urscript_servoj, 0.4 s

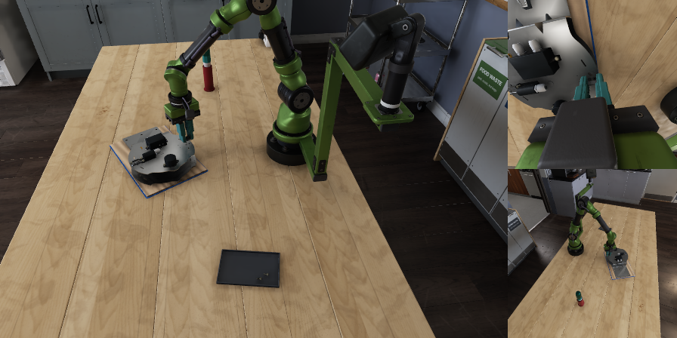R joints -14 16 -18 121 -6 51 40, 345 -12 84, 0 0 -100, -87 -49 0, 16. Camera 250 957 765, -9 -75 -65, -99 13 0
servoj([-0.2449, 0.2876, -0.3104, 2.1035, -0.1130, 0.8915, 0.6909])
rq_move(211)

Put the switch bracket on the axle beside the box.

servoj([-0.2387, 0.3047, -0.3068, 2.1066, -0.0978, 0.8670, 0.6885])
rq_move(255)
